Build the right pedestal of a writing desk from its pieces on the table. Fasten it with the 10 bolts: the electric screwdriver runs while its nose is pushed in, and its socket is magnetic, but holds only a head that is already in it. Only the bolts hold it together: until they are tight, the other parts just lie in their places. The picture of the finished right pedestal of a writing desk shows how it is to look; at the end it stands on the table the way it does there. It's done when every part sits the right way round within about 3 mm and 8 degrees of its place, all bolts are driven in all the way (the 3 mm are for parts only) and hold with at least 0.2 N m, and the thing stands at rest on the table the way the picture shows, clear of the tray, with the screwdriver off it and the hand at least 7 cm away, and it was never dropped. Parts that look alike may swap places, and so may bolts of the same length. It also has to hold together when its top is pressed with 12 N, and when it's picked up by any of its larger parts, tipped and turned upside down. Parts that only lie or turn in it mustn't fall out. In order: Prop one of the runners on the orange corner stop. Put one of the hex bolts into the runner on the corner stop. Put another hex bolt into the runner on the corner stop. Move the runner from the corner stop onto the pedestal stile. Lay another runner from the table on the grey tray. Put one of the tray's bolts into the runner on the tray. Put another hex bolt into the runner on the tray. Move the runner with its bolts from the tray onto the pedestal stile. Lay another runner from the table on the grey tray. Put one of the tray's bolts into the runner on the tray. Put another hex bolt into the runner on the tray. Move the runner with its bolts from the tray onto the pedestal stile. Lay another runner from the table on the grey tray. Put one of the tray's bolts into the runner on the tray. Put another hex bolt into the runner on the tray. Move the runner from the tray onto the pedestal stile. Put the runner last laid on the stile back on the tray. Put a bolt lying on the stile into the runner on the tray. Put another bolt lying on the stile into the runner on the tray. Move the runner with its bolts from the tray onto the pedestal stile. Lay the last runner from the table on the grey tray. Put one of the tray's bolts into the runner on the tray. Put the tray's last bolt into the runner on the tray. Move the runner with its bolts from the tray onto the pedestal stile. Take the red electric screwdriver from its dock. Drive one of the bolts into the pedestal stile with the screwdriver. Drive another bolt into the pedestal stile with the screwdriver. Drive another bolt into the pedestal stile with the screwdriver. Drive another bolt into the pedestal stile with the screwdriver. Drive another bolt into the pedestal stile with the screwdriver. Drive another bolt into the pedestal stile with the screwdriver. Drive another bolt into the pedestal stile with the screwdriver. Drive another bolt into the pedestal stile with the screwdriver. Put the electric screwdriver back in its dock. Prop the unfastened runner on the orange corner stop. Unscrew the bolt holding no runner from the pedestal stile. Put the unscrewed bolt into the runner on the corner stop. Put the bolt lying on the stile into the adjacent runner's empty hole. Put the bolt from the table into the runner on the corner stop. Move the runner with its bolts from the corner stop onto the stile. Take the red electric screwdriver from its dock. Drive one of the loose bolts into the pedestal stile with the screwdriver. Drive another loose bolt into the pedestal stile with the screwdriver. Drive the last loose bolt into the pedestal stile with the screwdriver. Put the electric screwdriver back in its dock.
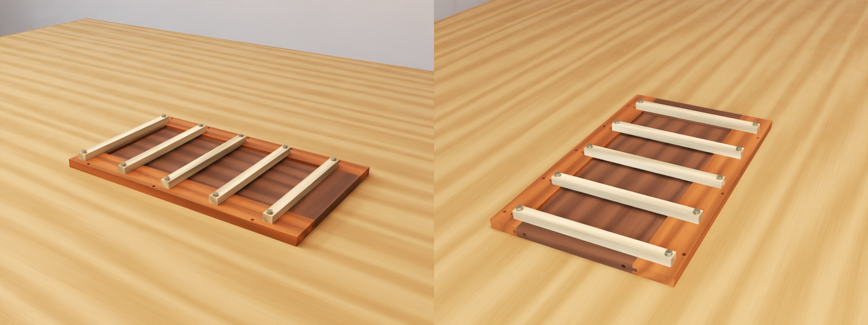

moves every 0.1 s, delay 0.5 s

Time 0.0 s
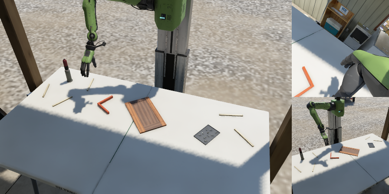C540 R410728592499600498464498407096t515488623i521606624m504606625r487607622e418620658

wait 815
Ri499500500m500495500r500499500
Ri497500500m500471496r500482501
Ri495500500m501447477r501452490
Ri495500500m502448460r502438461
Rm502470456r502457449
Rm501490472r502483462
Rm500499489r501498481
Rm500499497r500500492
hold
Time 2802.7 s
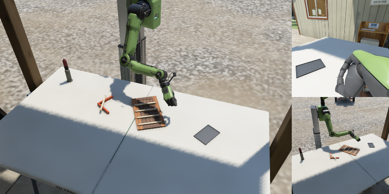C540 R552766544550584479481487403000t518539606i520551608m507543569r490541561e471728623

Ri500497498 B515500491
R501500500 B515500492
B514500492
R501500501 B513500492
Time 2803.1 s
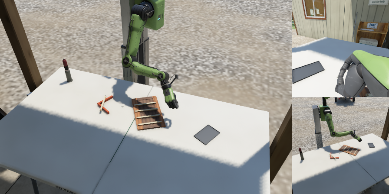C540 R553766538549584478478487403000t518539606i520551608m507543569r490541561e475728619

R501500501 B513500493
B512500494
R502500500 B511500494
B511500494
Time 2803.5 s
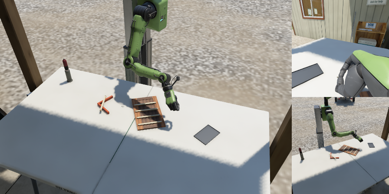C540 R554766533549584477476487404000t518539606i520551608m507543569r490541561e478728616

B510500494
R501500500500499500500 B508500495
R502500501 B507500496
R502499501 B507500497
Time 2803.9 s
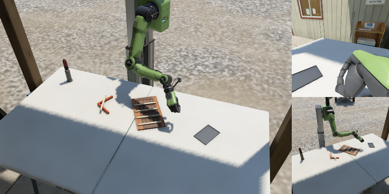C540 R555766529548584476474487404000t518539606i520551608m507543569r490541561e481729614

B506500497
R502500500 B505500497
B504500498
R501500501 B503500499
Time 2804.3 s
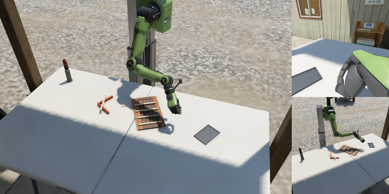C540 R556766527548584475474487404000t518539606i520551608m507543569r490541561e482729612

R501500501
R502500501 B500500499
hold
R500499500 B500500498
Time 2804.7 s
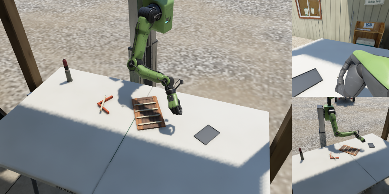C540 R557766525548584475473487405000t518539606i520551608m507543569r490541561e485729611

R499499500 B500500497
R498500499 B500500495
R496501499 B500500494
R496500500 B500500493
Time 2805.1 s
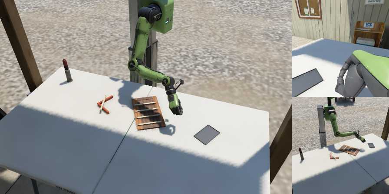C540 R558766525548584475473487405000t518539606i520551608m507543569r490541561e485729611

R497499500500501500500 B500500492
R497499500 B500500491
R497500499 B500500490
R497500499 B500500488
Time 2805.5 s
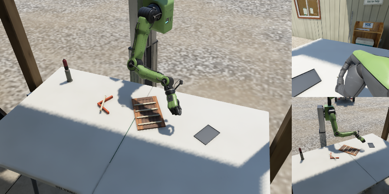C540 R554766524547584474471487405000t518539606i520551608m507543569r490541561e483729611

R497500500 B500500487
R496500500500501500500 B500500486
B500500486
R498500500 B500500484
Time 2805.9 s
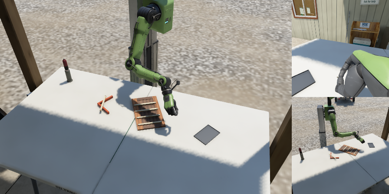C540 R548766523546584472468487406000t518539607i520551608m507543569r490541561e480728612

R497500500 B500500483
R497500500 B500500482
R498500500 B500500482
R498500500500501500500 B500500481
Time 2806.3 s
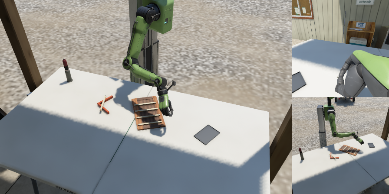C540 R540766522545584470463487408000t518539607i520551608m507543569r490541561e475728614

R498499500 B500500480
R498499500 B500500479
R498500500 B500500479
R498500500 B500500478
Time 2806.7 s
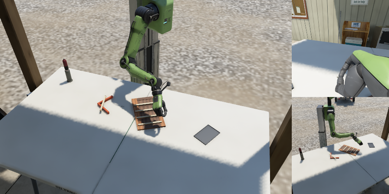C540 R529766521543584467458487410000t518539607i520551608m507543569r490541561e470728616

R498500500 B500500477
R498499500 B500500477
R499499500500501500500 B500500477
R499500500 B500500476
